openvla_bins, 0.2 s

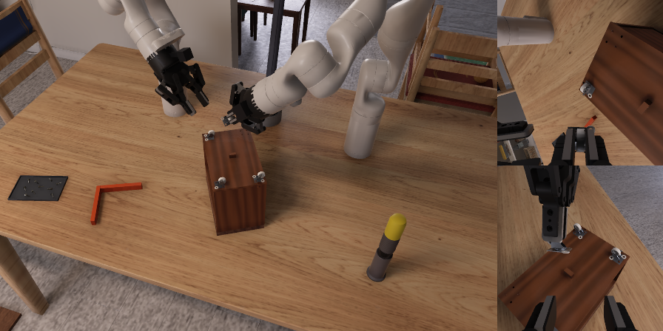R -133 -157 1052, 57 80 16, -62 55 -56, 40. L -31 -120 1024, -49 17 85, 46 88 9, 8. Camera 967, 1 -70 -71

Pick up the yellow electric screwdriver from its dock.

101 127 134 131 118 132 119 137 122 149 92 154 132 19
